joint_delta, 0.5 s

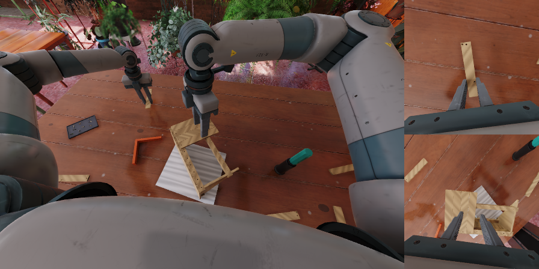R joints 96 8 -85 119 -80 92 -10, 393 58 231, -4 -2 -100, -84 -53 4, 50. L joints 88 53 -104 85 89 -73 49, 654 415 51, 2 -1 -100, 28 -96 2, 26. Torso joints 671. Base. Camera 125 13 621, 52 8 -85, 15 -99 0

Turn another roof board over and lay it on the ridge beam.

R521500516276752577629500 L562592566674490491212474 T508 B500500500
